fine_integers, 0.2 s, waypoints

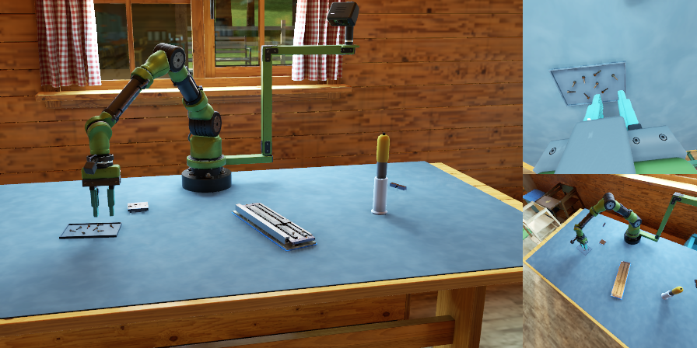R 368 -317 58, 12 0 -99, 4 100 0, 30. Camera 1844 -194 570, -94 20 -28, 20 98 0
36752,-31688,5781,580,30183,-5,2992

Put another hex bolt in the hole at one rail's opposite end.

35792,-34898,4871,2284,31006,-25,2992
